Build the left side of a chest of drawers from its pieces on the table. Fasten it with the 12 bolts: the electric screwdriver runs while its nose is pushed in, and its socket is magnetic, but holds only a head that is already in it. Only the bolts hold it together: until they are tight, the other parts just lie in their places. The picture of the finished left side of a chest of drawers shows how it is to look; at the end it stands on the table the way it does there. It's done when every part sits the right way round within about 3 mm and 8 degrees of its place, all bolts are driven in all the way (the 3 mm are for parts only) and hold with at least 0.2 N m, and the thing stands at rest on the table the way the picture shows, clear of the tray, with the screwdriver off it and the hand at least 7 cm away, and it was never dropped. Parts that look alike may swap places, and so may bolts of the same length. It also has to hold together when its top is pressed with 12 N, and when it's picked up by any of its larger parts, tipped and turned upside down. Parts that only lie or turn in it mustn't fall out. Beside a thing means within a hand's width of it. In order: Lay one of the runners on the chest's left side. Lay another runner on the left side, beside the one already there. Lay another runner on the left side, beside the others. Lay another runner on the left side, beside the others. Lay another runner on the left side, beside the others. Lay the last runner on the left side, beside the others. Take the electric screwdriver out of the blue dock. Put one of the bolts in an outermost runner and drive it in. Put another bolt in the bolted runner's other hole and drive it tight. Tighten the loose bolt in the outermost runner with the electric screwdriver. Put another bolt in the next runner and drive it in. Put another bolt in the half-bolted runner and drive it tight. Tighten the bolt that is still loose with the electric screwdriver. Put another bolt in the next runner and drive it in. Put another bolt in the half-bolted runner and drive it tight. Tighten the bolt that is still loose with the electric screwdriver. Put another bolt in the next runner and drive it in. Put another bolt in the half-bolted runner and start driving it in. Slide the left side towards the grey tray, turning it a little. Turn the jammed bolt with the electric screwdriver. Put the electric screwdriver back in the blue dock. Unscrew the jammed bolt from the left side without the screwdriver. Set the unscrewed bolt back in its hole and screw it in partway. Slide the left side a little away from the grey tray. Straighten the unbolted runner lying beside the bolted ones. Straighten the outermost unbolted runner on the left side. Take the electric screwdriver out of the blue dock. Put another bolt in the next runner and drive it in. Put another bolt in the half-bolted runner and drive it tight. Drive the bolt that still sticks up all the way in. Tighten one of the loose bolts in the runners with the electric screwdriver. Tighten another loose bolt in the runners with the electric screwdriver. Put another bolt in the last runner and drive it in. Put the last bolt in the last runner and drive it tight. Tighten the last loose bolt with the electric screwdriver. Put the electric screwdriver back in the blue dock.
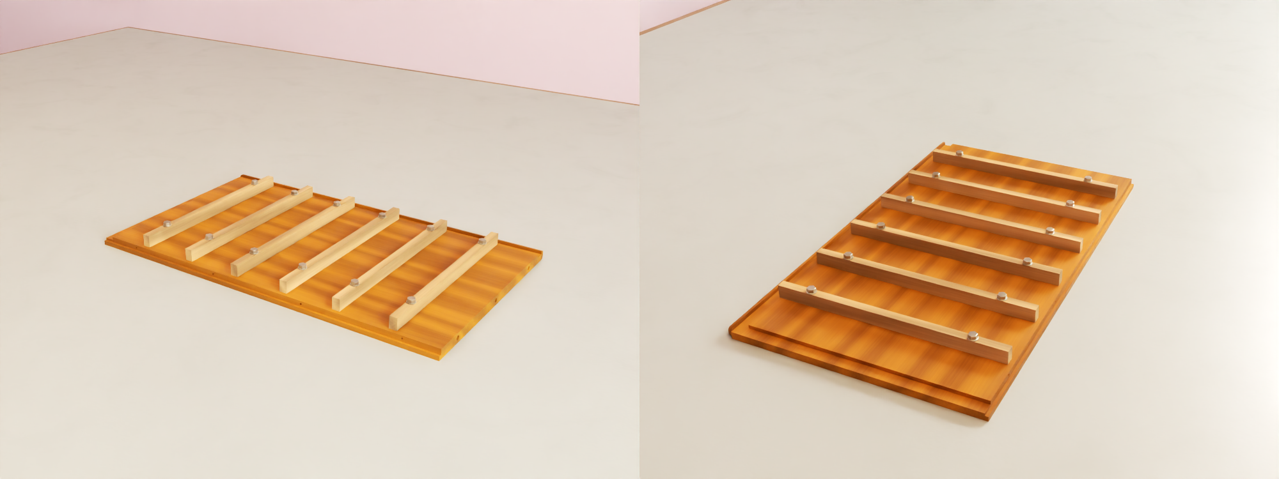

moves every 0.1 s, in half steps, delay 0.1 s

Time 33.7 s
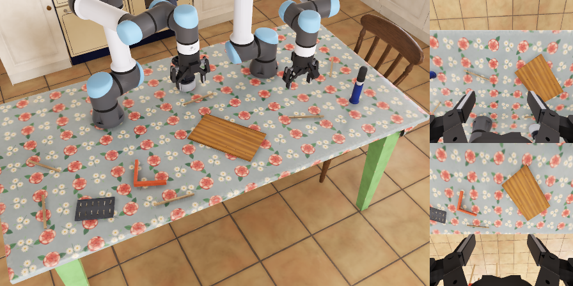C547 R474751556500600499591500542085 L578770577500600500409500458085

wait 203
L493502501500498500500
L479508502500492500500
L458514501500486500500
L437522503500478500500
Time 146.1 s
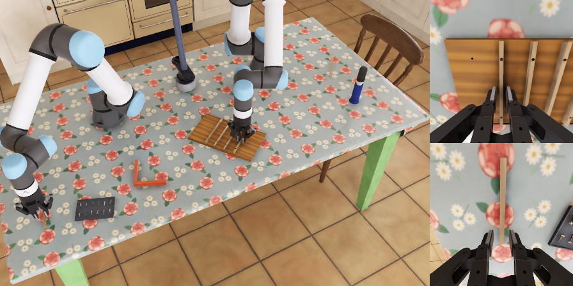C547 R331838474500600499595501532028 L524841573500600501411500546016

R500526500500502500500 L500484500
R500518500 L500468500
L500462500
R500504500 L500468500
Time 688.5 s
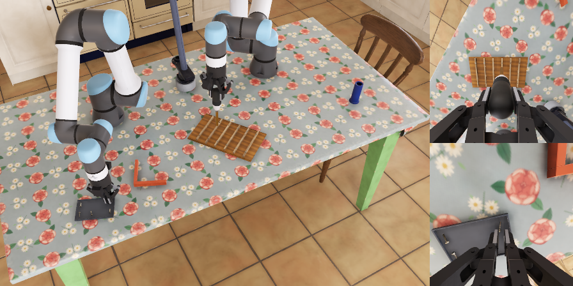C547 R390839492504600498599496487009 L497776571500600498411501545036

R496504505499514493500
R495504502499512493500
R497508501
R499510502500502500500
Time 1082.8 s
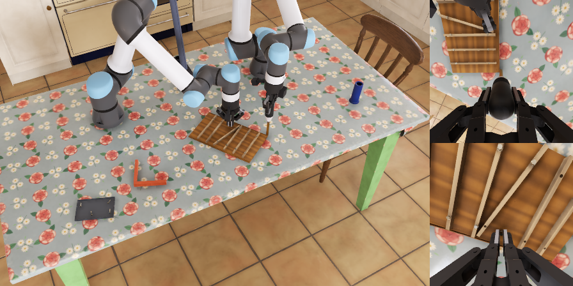C547 R512839596501600501402501518005 L553805583496600503552500585035

hold
hold
hold
hold
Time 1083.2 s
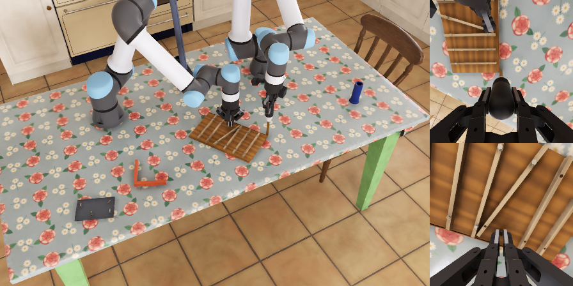C547 R512839596501600500402501518005 L553805583496600503552500585035

hold
hold
hold
hold
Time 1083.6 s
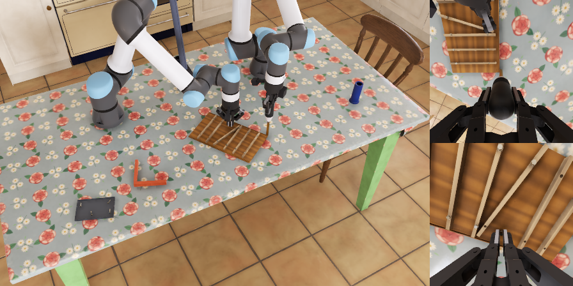C547 R512839596501600501402501518005 L553805583496600503552500585035

hold
hold
hold
hold
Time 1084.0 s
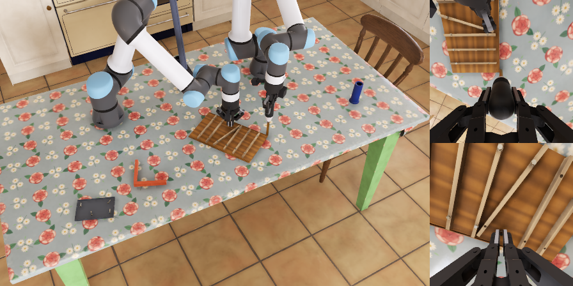C547 R512839596501600501402501518005 L553805583496600503552500585035

hold
hold
hold
hold
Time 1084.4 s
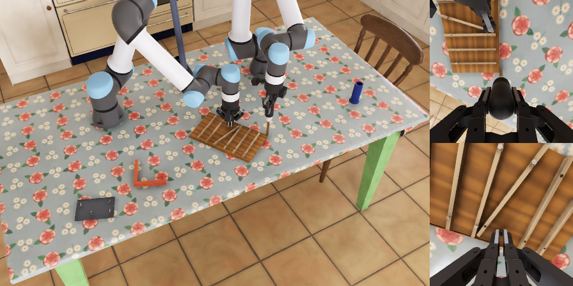C547 R512839596501600501402501518005 L553805583496600503552500585035

hold
hold
hold
hold
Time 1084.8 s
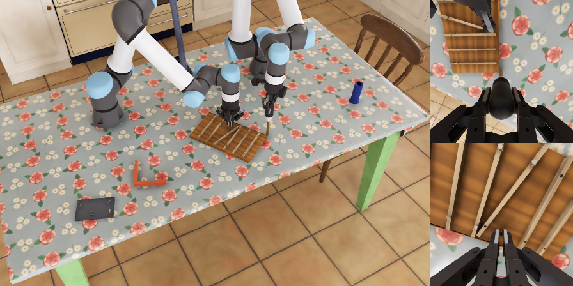C547 R512839596501600501402501518005 L553805583496600503552500585035

hold
hold
hold
hold
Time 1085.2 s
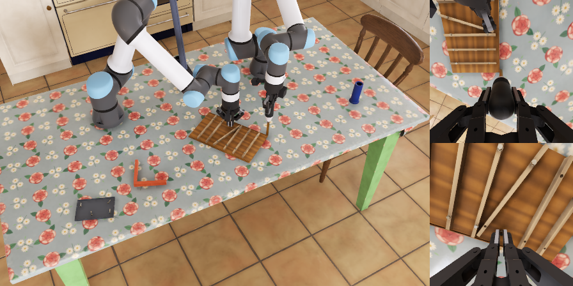C547 R512839596501600501402501518005 L553805583496600503552500585035

hold
hold
hold
hold
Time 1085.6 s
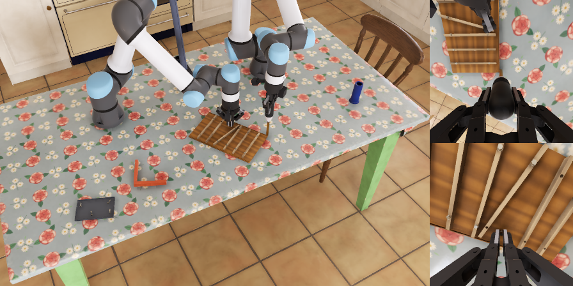C547 R512839596501600501402501518005 L553805583496600503552500585035

hold
hold
hold
hold
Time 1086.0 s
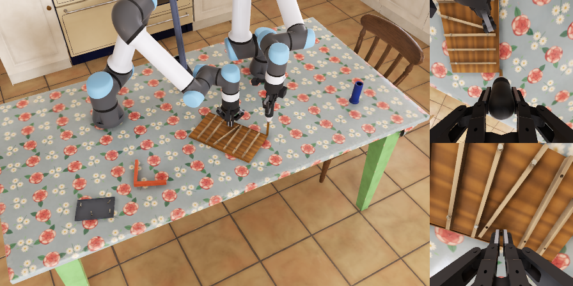C547 R512839596501600501402501518005 L553805583496600503552500585035

hold
hold
hold
hold
